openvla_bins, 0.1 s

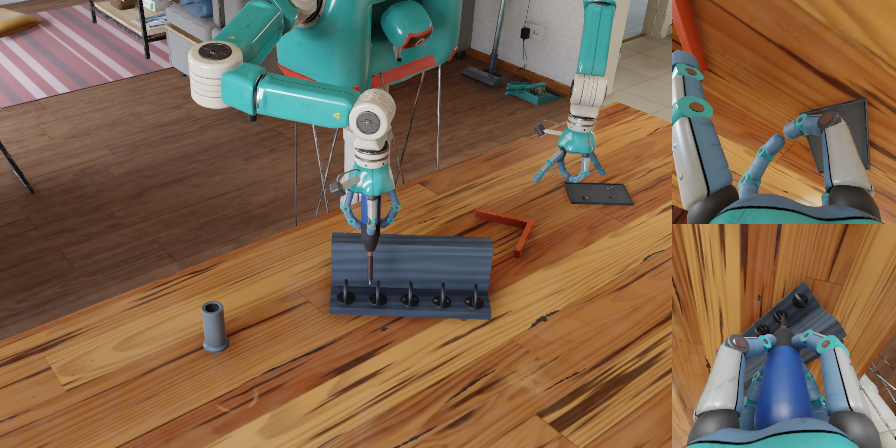R 62 -3 1379, 1 84 54, -3 -54 84, 28, tips 0 -20 123, 20 0 122, 0 21 123, -22 0 122. L 544 -102 1775, -6 90 42, -38 -42 83, 4, tips 0 9 111, 96 0 109, 0 -9 111, -95 0 110. Base. Camera 1702, 0 -84 -54

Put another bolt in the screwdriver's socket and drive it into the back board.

129 132 132 128 128 128 27 128 128 128 128 128 128 128 128 128 128 128 128 140 129 136 136 137 129 9 128 128 128 128 128 128 128 128 128 128 128 128 128 128 128
